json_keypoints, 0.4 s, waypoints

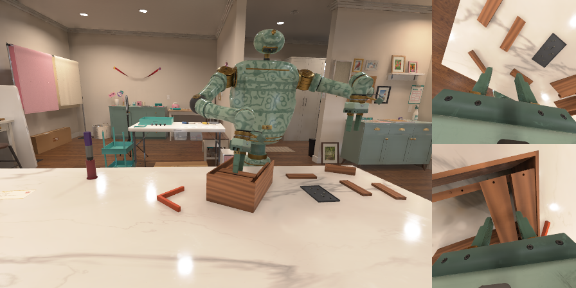R 549 -248 123, 22 -14 -97, 82 -51 26, 48. L 419 319 272, 0 -1 -100, 35 -94 0, 48. Base. Camera 1358 -428 417, -97 11 -23, 10 99 2
{"right": {"points": [522.0, -231.6, 238.8, 521.0, -230.7, 114.2, 576.3, -265.4, 131.8]}, "left": {"points": [419.5, 319.6, 392.3, 430.7, 287.2, 272.4, 407.3, 350.7, 272.2]}, "base": [0.0, 0.0, 0.000]}

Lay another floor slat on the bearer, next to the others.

{"right": {"points": [519.6, -230.6, 274.3, 518.7, -229.7, 149.6, 574.0, -264.4, 167.3]}, "left": {"points": [420.7, 319.9, 390.6, 431.7, 287.4, 270.7, 408.6, 351.1, 270.5]}, "base": [0.0, 0.2, 0.000]}
